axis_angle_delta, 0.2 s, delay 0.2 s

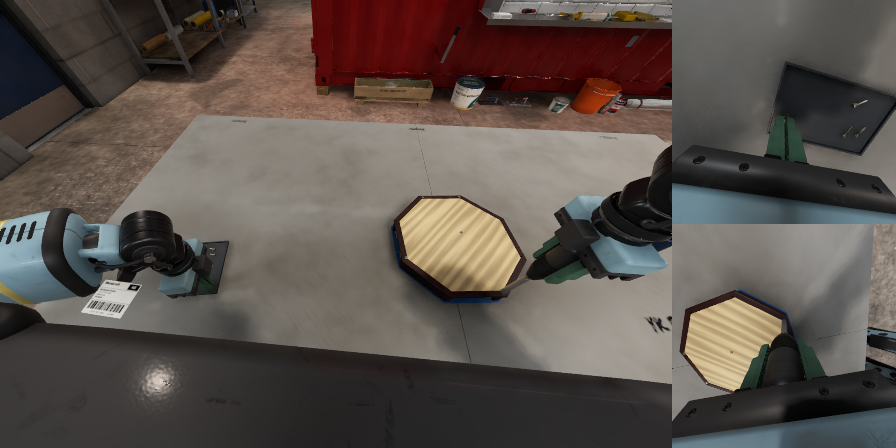R 390 -352 178, 1 -1 -100, -100 0 -1, 36. L 359 333 15, 0 0 -100, 98 21 0, 2. Base. Head 5 54. Camera 187 6 539, 59 5 -81, 9 -100 0

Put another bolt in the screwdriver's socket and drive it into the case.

right position: 0.0 0.0 -0.5; gripper: 0.0
left position: 0.0 0.0 -0.1; rotation: -0.03 1.00 0.08 0.2; gripper: 0.0
base: 0.0 0.0 0.0
